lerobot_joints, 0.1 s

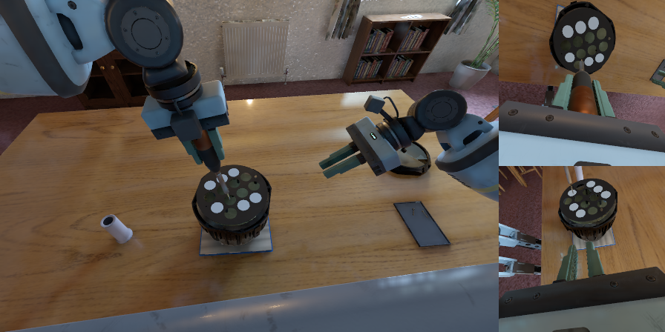R joints 54 58 -30 111 110 -77 -53, 427 -219 272, 0 77 -63, 100 0 0, 16. L joints 130 24 -99 106 112 -76 79, 420 30 355, 2 -17 -98, 0 -98 17, 31. Torso joints 473. Base. Camera 145 -10 630, 65 -8 -75, -12 -99 0
{"right_j1.pos": 53.7, "right_j2.pos": 58.3, "right_j3.pos": -29.6, "right_j4.pos": 111.0, "right_j5.pos": 109.9, "right_j6.pos": -76.8, "right_j7.pos": -52.5, "right_grip.pos": 14, "left_j1.pos": 130.5, "left_j2.pos": 24.3, "left_j3.pos": -98.5, "left_j4.pos": 105.5, "left_j5.pos": 111.5, "left_j6.pos": -75.9, "left_j7.pos": 78.6, "left_grip.pos": 28, "t1.pos": 473.1, "forward.pos": 0.0, "left.pos": 0.0, "turn_left.pos": 0.0}

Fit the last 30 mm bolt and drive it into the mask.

{"right_j1.pos": 53.0, "right_j2.pos": 60.7, "right_j3.pos": -27.5, "right_j4.pos": 109.7, "right_j5.pos": 112.5, "right_j6.pos": -78.2, "right_j7.pos": -55.4, "right_grip.pos": 14, "left_j1.pos": 134.4, "left_j2.pos": 23.8, "left_j3.pos": -101.6, "left_j4.pos": 105.9, "left_j5.pos": 112.6, "left_j6.pos": -80.9, "left_j7.pos": 78.2, "left_grip.pos": 1, "t1.pos": 469.4, "forward.pos": 0.2, "left.pos": 0.0, "turn_left.pos": 0.0}
